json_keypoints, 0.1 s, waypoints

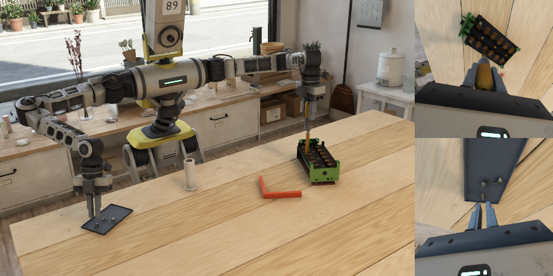R 381 -422 53, 24 -16 -96, 55 83 0, 10. L 458 376 229, 1 -1 -100, 100 -9 1, 29. Base. Camera 1512 -602 760, -81 43 -40, 48 87 -5
{"right": {"points": [351.6, -402.6, 167.8, 372.5, -434.8, 53.1, 389.4, -409.6, 53.1]}, "left": {"points": [456.9, 376.8, 349.1, 482.7, 373.6, 229.4, 433.5, 378.2, 228.9]}, "base": [0.0, 0.0, 0.000]}

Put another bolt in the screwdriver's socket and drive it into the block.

{"right": {"points": [351.0, -401.2, 167.0, 371.8, -433.4, 52.3, 388.7, -408.1, 52.3]}, "left": {"points": [458.4, 376.4, 343.1, 477.9, 373.9, 223.1, 438.3, 377.9, 223.2]}, "base": [0.2, 0.0, 0.000]}
